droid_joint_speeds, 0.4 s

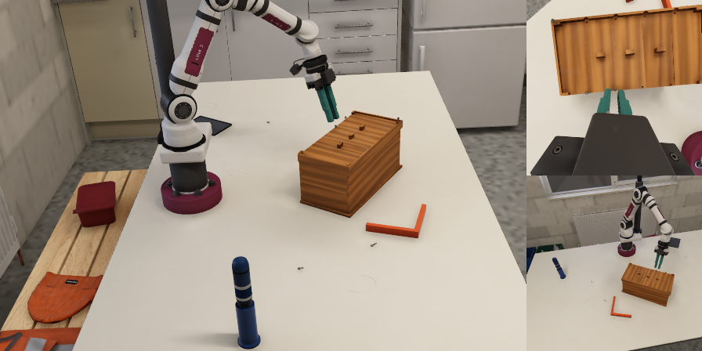R joints -26 22 105 -38 53 71, 406 123 180, 27 -19 -94, -68 -73 -4, 12. Camera 363 -1603 975, -8 87 -49, 100 5 -8

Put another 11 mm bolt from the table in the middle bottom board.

[0.01, -0.03, 0.03, 0.11, -0.06, -0.04, 0.72]
